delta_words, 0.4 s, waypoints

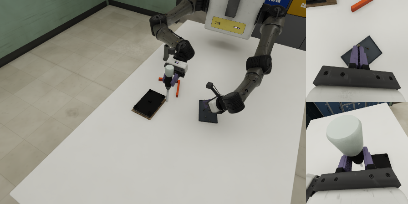R 71 634 696, -46 42 -78, -86 0 51, 31. L 270 778 686, -42 70 58, 81 1 58, 2. Base. Camera 865, 0 74 67, 100 0 0

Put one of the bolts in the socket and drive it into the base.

R right 92 up 28 away 10 tipaway 0 close 31 L left 31 up 9 away 3 tipaway 18 ccw 14 tipleft 16 open 3 B500500500
